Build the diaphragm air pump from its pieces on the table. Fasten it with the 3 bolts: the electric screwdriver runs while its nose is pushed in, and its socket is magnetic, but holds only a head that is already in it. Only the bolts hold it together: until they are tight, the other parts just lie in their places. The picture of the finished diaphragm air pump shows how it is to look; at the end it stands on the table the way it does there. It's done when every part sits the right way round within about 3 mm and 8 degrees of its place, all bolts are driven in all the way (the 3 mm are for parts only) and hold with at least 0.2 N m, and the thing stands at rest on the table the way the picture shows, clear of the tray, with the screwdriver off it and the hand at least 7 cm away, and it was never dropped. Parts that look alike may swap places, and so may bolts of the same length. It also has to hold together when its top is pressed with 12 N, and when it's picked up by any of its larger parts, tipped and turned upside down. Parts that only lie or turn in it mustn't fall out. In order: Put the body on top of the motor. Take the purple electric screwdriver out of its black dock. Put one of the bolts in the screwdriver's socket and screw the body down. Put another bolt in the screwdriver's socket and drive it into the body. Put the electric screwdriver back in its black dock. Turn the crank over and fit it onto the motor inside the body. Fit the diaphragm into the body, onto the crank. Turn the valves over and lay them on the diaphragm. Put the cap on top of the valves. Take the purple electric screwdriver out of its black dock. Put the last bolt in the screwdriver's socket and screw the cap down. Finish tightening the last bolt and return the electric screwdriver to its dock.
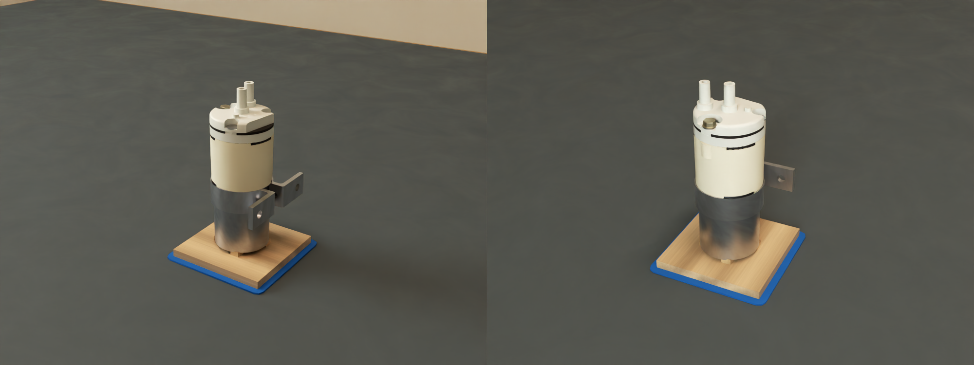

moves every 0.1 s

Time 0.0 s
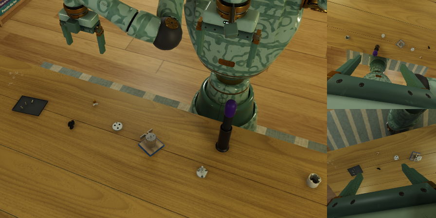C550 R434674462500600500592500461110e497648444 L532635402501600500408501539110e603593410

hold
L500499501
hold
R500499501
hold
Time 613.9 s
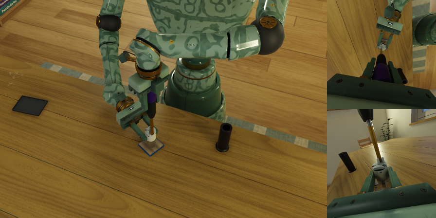C550 R484733416562514423422500438035e443694524 L485689415498600499574502567034e558631418

L500499501
L500500501
L500503502
L500506502
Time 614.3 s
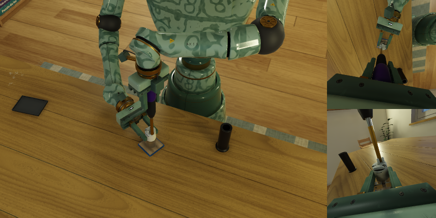C550 R484733416562514423422500438035e442694524 L485689415498600499574502567034e558631418

L500506502
L500505501
L500502501
L500499501
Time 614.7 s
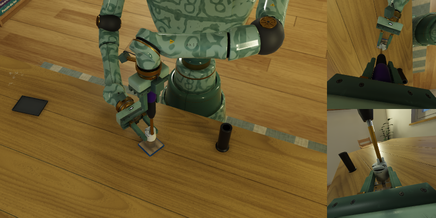C550 R484733416562514423422500438035e443694524 L485690415498600499574502567034e558631418

L500499501
hold
L500503501
L501506501
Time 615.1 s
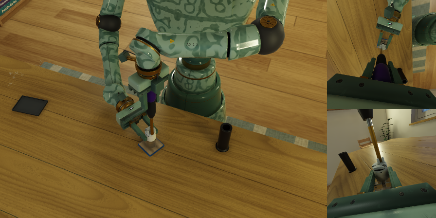C550 R484733416562514423422500438035e442694524 L485689414498600499574502567034e558631418

L501506501
hold
L500502502
L500499502
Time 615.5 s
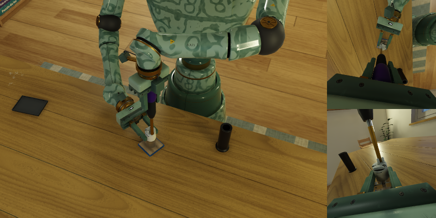C550 R484733416562514423422500438035e443694524 L485689415498600499574502567034e558631418

L500499502
hold
L500503501
L500505502
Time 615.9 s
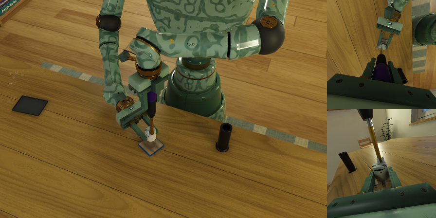C550 R484733416562514423422500438035e443694524 L485689415498600499574502567034e558631418

L499506502
hold
L500502502
L500499501
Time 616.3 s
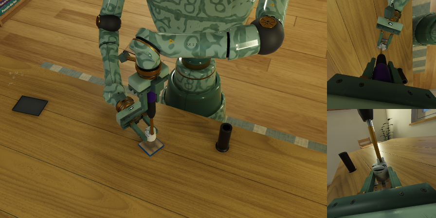C550 R484733416562514423422500438035e443694524 L485689415498600499574502567034e558631418

L500498501
hold
L500502501
L500505501
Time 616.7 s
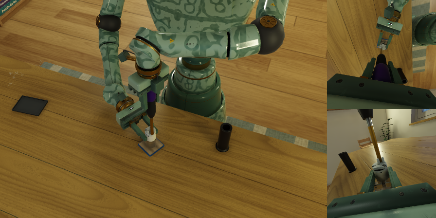C550 R484733416562514423422500438035e442694524 L485689415498600499574502567034e558631418

L500506501
hold
L500502501
L500499501
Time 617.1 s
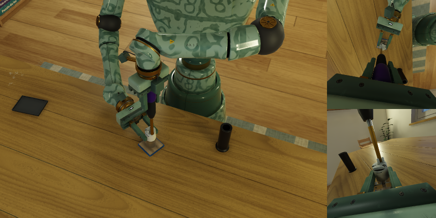C550 R484733416562514423422500438035e443694524 L485689414498600499574502567034e558631418

L500499501
hold
L500503501
L500506501
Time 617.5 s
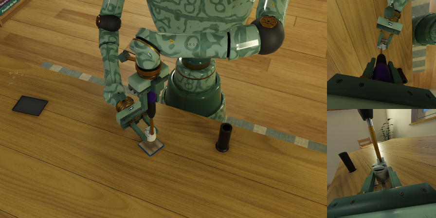C550 R484733416562514423422500438035e443694524 L485689414498600500574502567034e558631418

L500506501
hold
L500502501
L500499501
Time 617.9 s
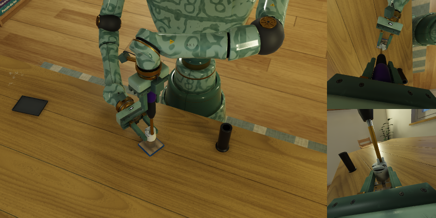C550 R484733416562514423422500438035e443694524 L485689414498600500574502567034e558631418

L500498501
hold
L500503501
L500506501
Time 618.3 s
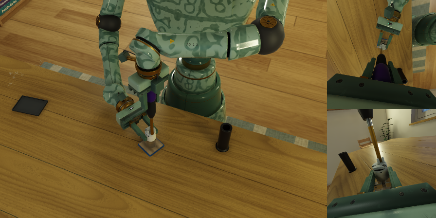C550 R484733416562514423422500438035e443694524 L485689414498600500574502567034e558631418

L500506501
hold
L500502501
L501499500
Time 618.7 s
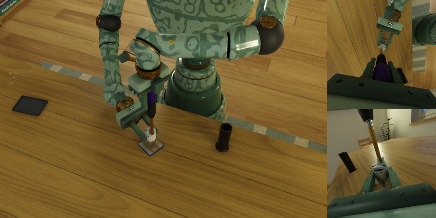C550 R484733416562514423422500438035e443694524 L485689414498600500574502567034e558631418

L501498500
hold
L500502501
L500505501
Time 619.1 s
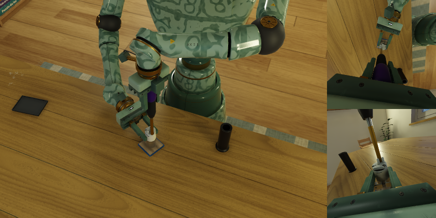C550 R484733416562514423422500438035e443694524 L485689414498600500574502567034e558631418

L500506501
hold
L500502501
L500498501
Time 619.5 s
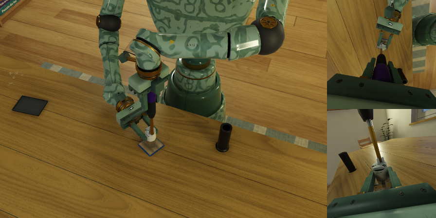C550 R484733416562514423422500438035e443694524 L485689414498600500574502567034e558631418

L500497501
hold
L500502501
L500505501
